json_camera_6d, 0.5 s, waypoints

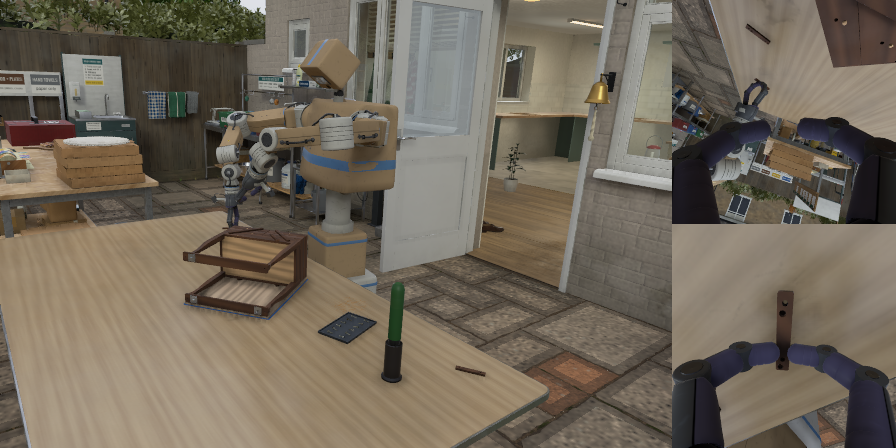R -422 20 2100, 0 98 20, 10 -20 98, 6, tips 0 -12 130, 0 11 130. L -295 -89 1707, -34 49 80, -66 49 -58, 21, tips 0 19 130, 0 -18 130. Base. Camera 654, 4 -96 -28
{"right": {"position": [-0.422, 0.020, 2.100], "rotation": [-0.995, -0.017, 0.099, 0.100, -0.198, 0.975], "gripper": 0.006, "thumb": [0.000, -0.012, 0.130], "index": [0.000, 0.011, 0.130]}, "left": {"position": [-0.295, -0.089, 1.707], "rotation": [0.675, 0.721, -0.159, -0.656, 0.488, -0.575], "gripper": 0.021, "thumb": [0.000, 0.019, 0.130], "index": [0.000, -0.018, 0.130]}, "base": [0.000, 0.000, 0.000]}

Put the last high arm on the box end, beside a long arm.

{"right": {"position": [-0.389, -0.001, 1.983], "rotation": [-0.974, 0.136, -0.182, -0.160, 0.158, 0.975], "gripper": 0.000, "thumb": [0.000, -0.008, 0.128], "index": [0.000, 0.003, 0.126]}, "left": {"position": [-0.347, -0.081, 1.788], "rotation": [0.930, 0.299, 0.212, -0.135, 0.817, -0.560], "gripper": 0.021, "thumb": [0.000, 0.019, 0.130], "index": [0.000, -0.019, 0.130]}, "base": [0.000, 0.000, 0.000]}
